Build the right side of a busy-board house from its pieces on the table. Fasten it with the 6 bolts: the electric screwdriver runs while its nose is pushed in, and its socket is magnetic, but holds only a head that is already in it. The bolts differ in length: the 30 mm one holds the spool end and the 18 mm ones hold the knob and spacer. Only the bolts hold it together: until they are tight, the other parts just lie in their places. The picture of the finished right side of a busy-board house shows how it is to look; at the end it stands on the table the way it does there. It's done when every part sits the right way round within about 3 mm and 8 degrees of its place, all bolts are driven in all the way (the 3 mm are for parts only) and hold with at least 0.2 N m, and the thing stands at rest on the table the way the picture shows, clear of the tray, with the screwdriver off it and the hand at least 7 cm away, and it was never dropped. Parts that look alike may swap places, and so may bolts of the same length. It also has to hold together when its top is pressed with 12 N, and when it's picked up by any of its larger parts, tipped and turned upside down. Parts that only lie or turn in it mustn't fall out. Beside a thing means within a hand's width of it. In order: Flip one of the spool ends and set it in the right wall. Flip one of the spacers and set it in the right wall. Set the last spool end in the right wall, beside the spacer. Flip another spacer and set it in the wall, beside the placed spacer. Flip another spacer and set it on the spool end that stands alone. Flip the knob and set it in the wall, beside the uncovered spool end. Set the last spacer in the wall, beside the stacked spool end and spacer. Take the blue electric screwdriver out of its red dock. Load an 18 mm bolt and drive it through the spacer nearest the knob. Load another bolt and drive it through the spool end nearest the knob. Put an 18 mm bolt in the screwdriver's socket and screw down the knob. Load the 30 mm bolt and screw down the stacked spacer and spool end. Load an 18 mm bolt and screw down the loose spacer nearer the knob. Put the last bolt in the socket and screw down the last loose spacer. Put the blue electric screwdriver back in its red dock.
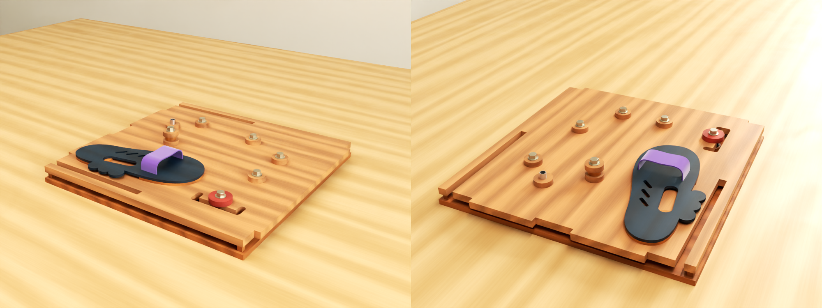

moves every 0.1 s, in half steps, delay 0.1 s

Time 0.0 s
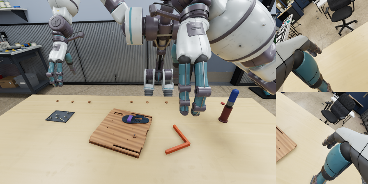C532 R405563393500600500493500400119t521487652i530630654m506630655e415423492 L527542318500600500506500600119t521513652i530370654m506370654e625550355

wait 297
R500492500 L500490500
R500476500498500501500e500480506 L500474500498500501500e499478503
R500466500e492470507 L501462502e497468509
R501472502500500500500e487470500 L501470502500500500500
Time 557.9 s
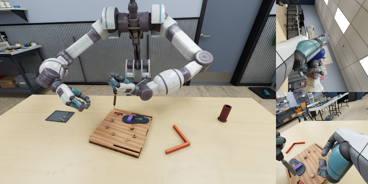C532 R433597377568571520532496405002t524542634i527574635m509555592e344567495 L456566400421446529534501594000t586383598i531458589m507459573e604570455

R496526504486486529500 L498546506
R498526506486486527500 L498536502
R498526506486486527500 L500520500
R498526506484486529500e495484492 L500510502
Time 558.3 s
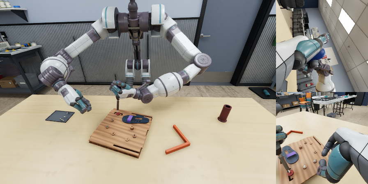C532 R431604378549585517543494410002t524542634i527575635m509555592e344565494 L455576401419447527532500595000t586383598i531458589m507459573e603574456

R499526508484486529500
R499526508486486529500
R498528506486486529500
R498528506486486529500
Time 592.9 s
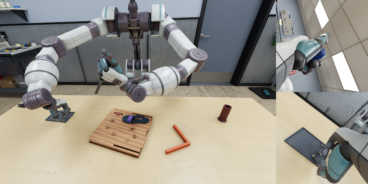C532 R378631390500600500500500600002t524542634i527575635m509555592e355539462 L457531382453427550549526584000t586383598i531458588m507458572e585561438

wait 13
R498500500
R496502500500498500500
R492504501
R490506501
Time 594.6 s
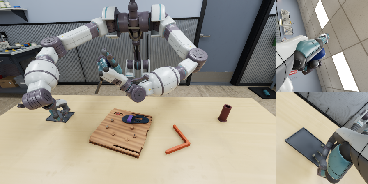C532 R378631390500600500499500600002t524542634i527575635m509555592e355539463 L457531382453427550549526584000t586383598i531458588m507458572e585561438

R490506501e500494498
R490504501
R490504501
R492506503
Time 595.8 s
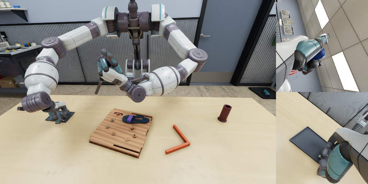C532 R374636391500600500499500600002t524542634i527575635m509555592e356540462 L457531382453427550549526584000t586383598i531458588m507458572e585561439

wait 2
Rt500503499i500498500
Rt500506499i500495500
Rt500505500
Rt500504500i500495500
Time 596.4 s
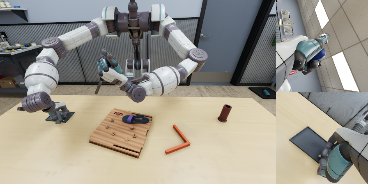C532 R375636391500600500499500600000t524546633i527571635m509555592e356540462 L457531382453427550549526584000t586383598i531458588m507458572e585561438

Rt500503500i501495500
Rt500503500
R498500502t500500501i500499500
R490502505t500501499i500498498m500500499
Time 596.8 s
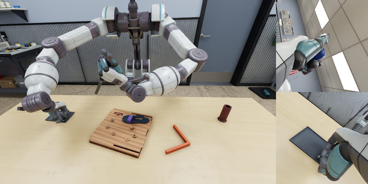C532 R375635391500600500499500600000t524549633i528567636m509555592e356540463 L457531382453427550549526584000t586383598i531458588m507458572e585561439

R485502509t501503499i501496498m500499496
R483500511
R481500511m500500496
R479500512m500500496
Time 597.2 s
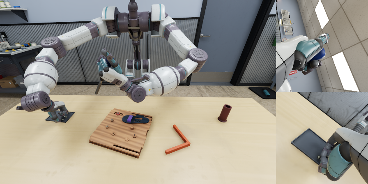C532 R371635393500600500499500600000t524550633i528566635m509554589e353540465 L457531382453427550549526584000t586383598i531458588m507458572e585561439

R479502512m500500496
R481502511t500502499m500500496
R481502511m500500496
R481502511m500501497
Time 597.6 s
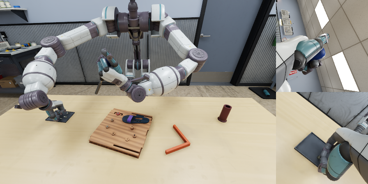C532 R367635395500600500499500600000t524550633i528566635m509554583e351540468 L457531382453427550549526584000t586383598i531458588m507458572e585561439

R481502511
R481502509
R483502509
R483502511
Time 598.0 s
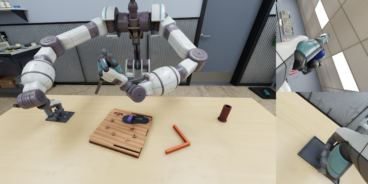C532 R363635397500600500499500600000t524550633i528566635m509555581e348539470 L457531382453427550549526584000t586383598i531458588m507458572e585561439

R483500511
Rt501499500i500500499m500500503
R502500502t500495500i499505500m500500507e500492496
R512490499t500493500i498508500m500500508
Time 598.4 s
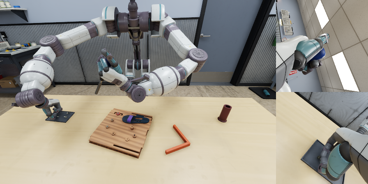C532 R360635399500600500499500600000t524549633i528567635m509555583e347538471 L457531382453427550549526584000t586383598i531458588m507458572e585561438

R516478499t500494501m500500507
R514478501m500500505
R512484501
R506492500
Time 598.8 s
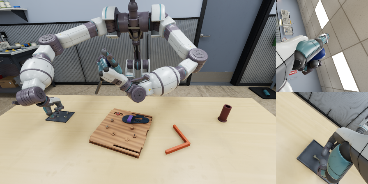C532 R363632399500600500499500600001t524542633i527574635m509555592e346537471 L457531382453427550549526584000t586383598i531458588m507458572e585561438

hold
R500500500
hold
hold
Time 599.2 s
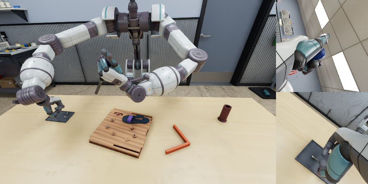C532 R364631399500600500499500600002t524542634i527574635m509555593e346536471 L457531382453427550549526584000t586383598i531458588m507458572e585561438

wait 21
R498500500
R494502500500502500500
R492506501
R490506501500504502500
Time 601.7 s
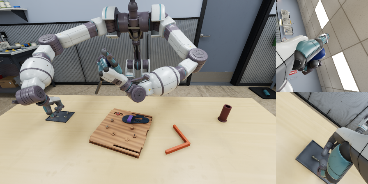C532 R363632399500600500500500600002t524542634i527574635m509555593e346537471 L457531382453427550549526584000t586383598i531458588m507458572e585561438

R490506501
R492506501500502500500
R492506501500502500500
R492506499500504500500
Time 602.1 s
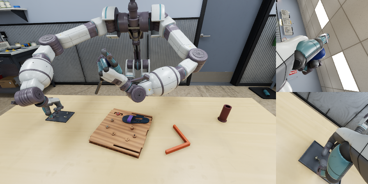C532 R361633399499600500502500600002t524542634i527574635m509555593e347537471 L457531382453427550549526584000t586383598i531458588m507458572e585561438

R492508499
R494510500
R498510502
R500508500
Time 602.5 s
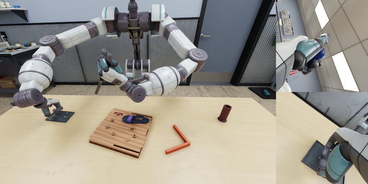C532 R359635399500600500504500600002t524542634i527574635m509555593e347539471 L457531382453427550549526584000t586383598i531458588m507458572e585561438

R500508500
R500508500
R500508500
R500508500
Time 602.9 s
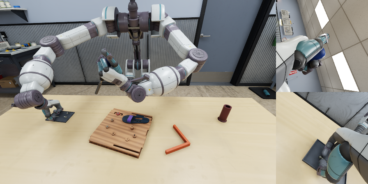C532 R359637399499600500504500600002t524542634i527574635m509555593e348539471 L457531382453427550549526584000t586383598i531458588m507458572e585561438

R500508502
R500510502
R500512500i500501501
R500512500
R500502500
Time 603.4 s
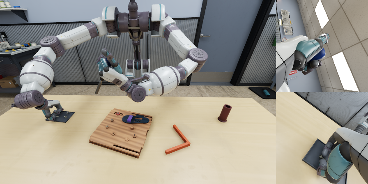C532 R360637399499600500504500600001t524542633i527574634m509555593e348540471 L458531383453427550549526583000t586383598i531458588m507458572e585561439

Ri499501502
hold
hold
Ri500502502
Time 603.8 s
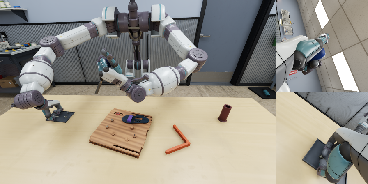C532 R359637399499600500504500600002t524542633i527574635m509555593e348540471 L457531382453427550549526584000t586383598i531458588m507458572e585561438

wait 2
Rt500502500i500500502
R500504502t500505500i500496501
Rt500505500i500495500
Rt500504500i500495500
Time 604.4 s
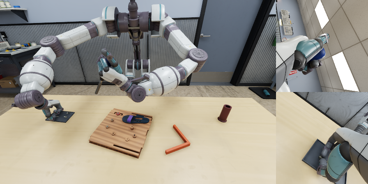C532 R360637399499600500504500600000t524546634i527570635m509555593e348540471 L457531382453427550549526584000t586383598i531458588m507458572e585561438

Rt500504499i501495500
R500506500t500504500i500499501
R500508500t500500499i500500499
R500510500t500502498i500498499m500499497
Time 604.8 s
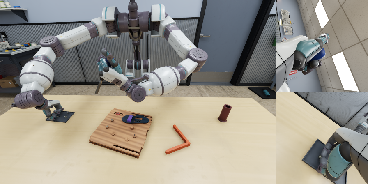C532 R360637399499600500504500600000t524548633i528568635m509555593e348540471 L458531382453427550549526584000t586383598i531458588m507458572e585561438

Ri500498499m500499496
Rm500500496
R500510500m500500496
Rt501502499m500500496
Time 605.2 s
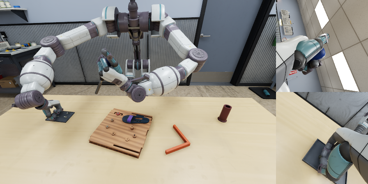C532 R360637399499600500504500600000t524548632i528567634m509554588e348540471 L457531382453427550549526584000t586383598i531458588m507458572e585561438

Rm500500497
hold
hold
R500510500
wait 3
Re510586531
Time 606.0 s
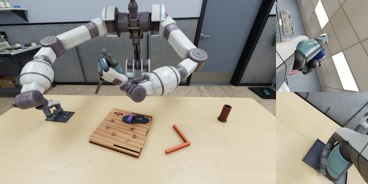C532 R360637399499600500504500600000t524548632i528567634m509554585e348540471 L457531383453427550549526584000t586383598i531458588m507458572e585561438

hold
R494508504500502500500m500500498
R496504502m500501497
R498496500e494486498
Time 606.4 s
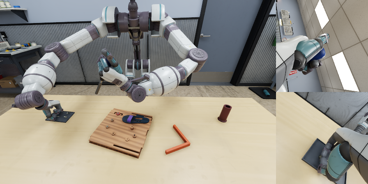C532 R360637399499600500504500600000t524548632i528567634m509554584e349550474 L458531382453427550548526584000t586383598i531458588m507458572e585561439

R498488502
R498478500m500500499e490472499
R500472500i500498499e490464495
R500472500
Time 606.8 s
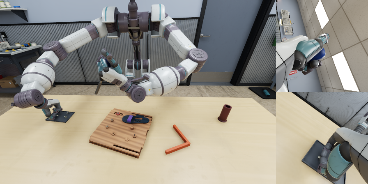C532 R359634399499600500504500600000t525549632i528567635m509555581e347544474 L457531382453427550549526583000t586383598i531458588m507458572e585561438

R500486502e496484498
hold
hold
hold
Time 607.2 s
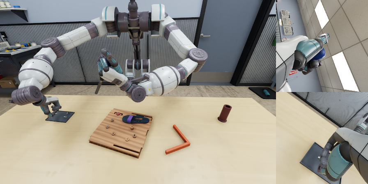C532 R360631399499600500504500600000t525549632i528567635m509555581e346542474 L457531382453427550549526584000t586383598i531458588m507458572e585561439

hold
hold
R500500500
Rt500501500i501497499
hold
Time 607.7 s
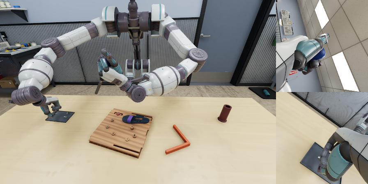C532 R360631399499600500504500600000t525549632i528567635m509555581e346542474 L457531382453427550549526584000t586383598i531458588m507458572e585561439

Rt500502500
hold
hold
Ri500497498
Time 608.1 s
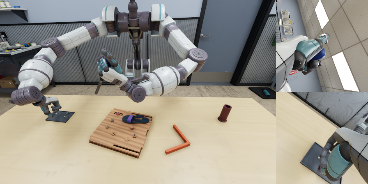C532 R360631399499600500504500600000t525548633i528567635m509555581e347542474 L457531382453427550549526584000t586383598i531458588m507458572e585561439

hold
hold
hold
hold
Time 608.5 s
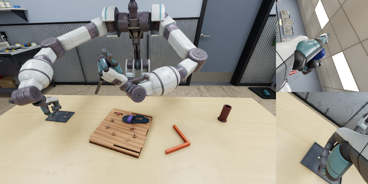C532 R360631399499600500504500600000t525548633i528567635m509555581e347542474 L457531382453427550549526584000t586383598i531458588m507458572e585561439

hold
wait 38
R500490500t500503499i501495497m500500499
R500472500t500504499m500500498
R504450500498498500500i501494497e484462503
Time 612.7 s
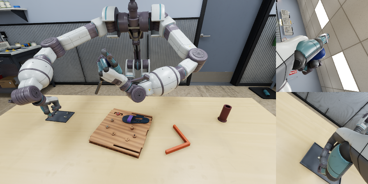C532 R360629399499600500504500600000t524549633i528567635m509555580e346541474 L457531382453427550549526584000t586383598i531458588m507458572e585561439

R510432499496492500500i501494496
R520432497490486501500m500501499e479458512
R528460496484478503500
R532482496480472503500
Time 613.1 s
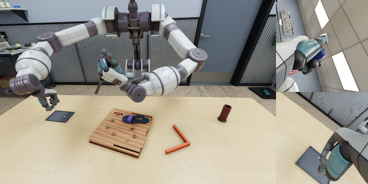C532 R363616398498600492493508599000t524549633i528567635m509556579e341533477 L457531382453427550549526583000t586383598i531458588m507458572e585561439

R532492496480470503500
R532488494480472503500
R532488494480472501500
R532486496478470502500
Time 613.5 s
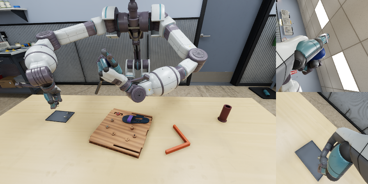C532 R370614396499597477471522593000t524549633i528567635m509556579e338531481 L457531382453427550549526584000t586383598i531458588m507458572e585561439

R532488496478470502500
R532490496478472504500
R532492494480472503500e487488517
R532492494480470503500
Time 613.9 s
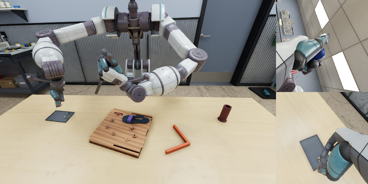C532 R378612394504592462451535580000t524549633i528567635m509556579e335529485 L457531382453427550549526584000t586383598i531458588m507458572e585561439

R532490494478470504500
R532490494478472502500
R532490494478472502500e489478515
R532490494478470504500e488452507
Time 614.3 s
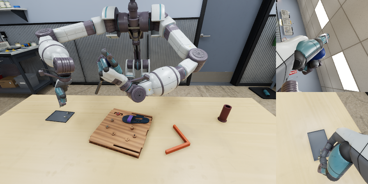C532 R385610392512585449434545561000t524549633i528567635m509556579e333526489 L457531382453427550549526584000t586383598i531458588m507458572e585561439

R531488492478470504500e490438501
R532490494480472503500e494444500
R530488494478472502500e494450504
R528490494478470502500e494456506
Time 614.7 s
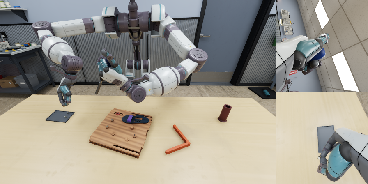C532 R393606389522576439422551536000t524549633i528567635m509556579e331514489 L458530382453427550548526583000t586383598i531458588m507458572e585561438

R528494496480470503500e494468506
R529488492478470504500e497474508
R529492492480470503500e497482508
R529490490480472501500e497486508
